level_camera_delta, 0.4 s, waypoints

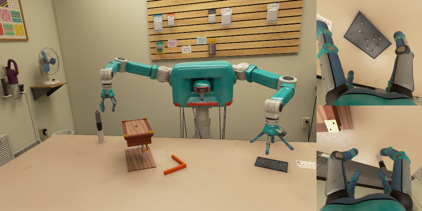R -338 374 1347, -7 100 -2, -80 -4 59, 70, tips 0 -42 123, 41 0 123, 0 41 123, -41 0 123. L 538 548 1048, 0 100 0, -58 0 -81, 126, tips 0 73 123, 96 0 109, 0 -72 123, -93 0 112. Base. Camera 643, -2 27 96, 100 7 0

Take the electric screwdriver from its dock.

R433502568502480496499t500499499i500500500m500500500r500500500 L500500500t500500500i500500501m500500500r498500498 B500500500
